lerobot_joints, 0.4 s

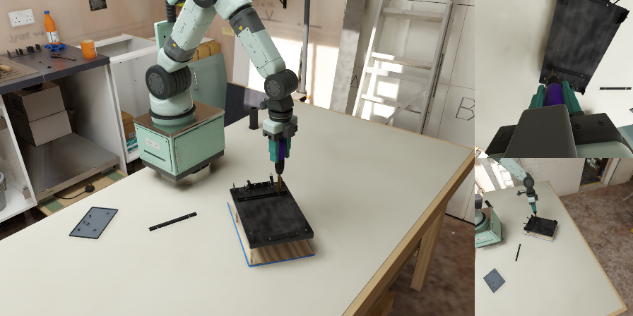R joints -5 30 0 114 1 37 14, 434 9 220, 0 1 -100, -17 -99 0, 34. Camera 1074 -875 838, -59 64 -50, 75 66 -3
{"j1.pos": -5.2, "j2.pos": 29.5, "j3.pos": -0.5, "j4.pos": 113.6, "j5.pos": 1.4, "j6.pos": 37.3, "j7.pos": 14.0, "grip.pos": 36}

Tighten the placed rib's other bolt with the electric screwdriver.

{"j1.pos": -5.3, "j2.pos": 30.0, "j3.pos": -0.6, "j4.pos": 113.8, "j5.pos": 1.3, "j6.pos": 36.5, "j7.pos": 14.1, "grip.pos": 26}
